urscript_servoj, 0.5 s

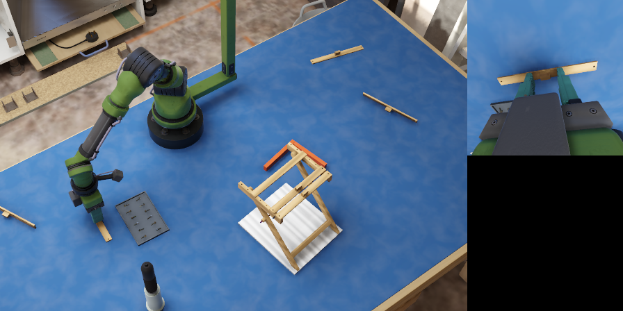R joints 40 33 -34 116 16 46 -11, 139 -351 23, 0 0 -100, -100 6 0, 44. Camera 1139 -574 1605, -48 33 -81, 57 82 0
servoj([0.7060, 0.5724, -0.5905, 2.0168, 0.2789, 0.8098, -0.1870])
rq_move(136)

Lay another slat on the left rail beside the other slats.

servoj([0.7118, 0.5803, -0.5836, 2.0180, 0.2902, 0.7994, -0.1911])
rq_move(245)
